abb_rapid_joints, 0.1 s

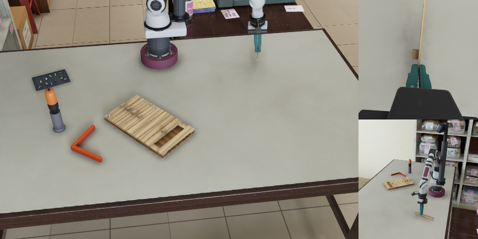R joints -81 41 101 -3 36 -96, 62 445 55, -3 14 -99, 30 95 12, 2. Camera 1654 -99 1130, -73 8 -67, 12 99 -1
MoveAbsJ [-80.6,41.1,100.5,-3.5,35.9,-95.9], vmax, fine, tool0;
g_MoveTo 2.4;

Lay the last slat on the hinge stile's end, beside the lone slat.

MoveAbsJ [-75.5,44.9,92.7,5.3,51.0,-102.8], vmax, fine, tool0;
g_MoveTo 0.0;
